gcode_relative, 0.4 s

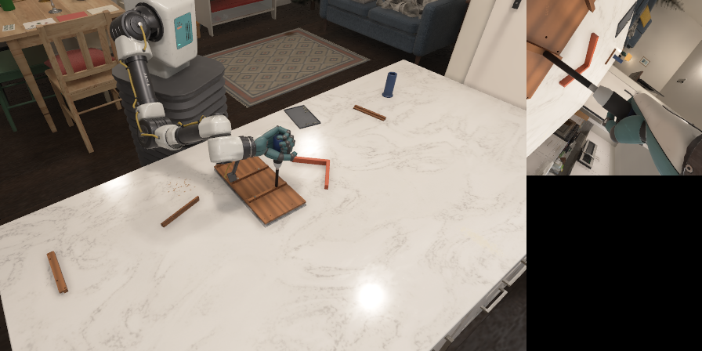R 667 -204 182, 96 25 -10, -26 96 -7, 0, tips 35 62 103, 20 36 71, 5 35 70, -9 30 65, -24 37 54. Base. Camera 1020 -948 832, -40 63 -67, 85 53 -1

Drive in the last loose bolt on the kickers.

G91 G1 X-0.1 Y0.1 Z-0.8
M100 (thumb) -1.4 2.6 -1.3
